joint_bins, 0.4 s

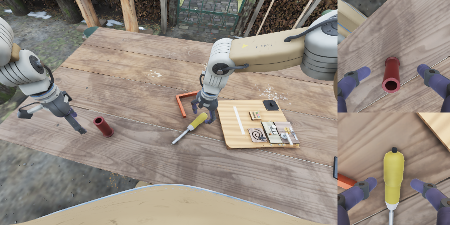R joints 94 8 -121 79 -60 9 -59, 423 -145 51, -1 0 -100, -75 -66 0, 49, tips 0 -33 146, 0 33 146. L joints 112 49 -118 120 -73 6 19, 337 321 152, -1 0 -100, 76 65 -1, 70, tips 0 43 146, 0 -43 146. Torso joints 498. Base. Head 0 57. Camera 92 1 594, 54 0 -84, 0 -100 0

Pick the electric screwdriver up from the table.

126 127 127 125 129 128 127 97 128 128 128 128 127 128 128 128 128 128 128 128 128 141 128 128 128 128 128 128 128 128 128 128 128 128
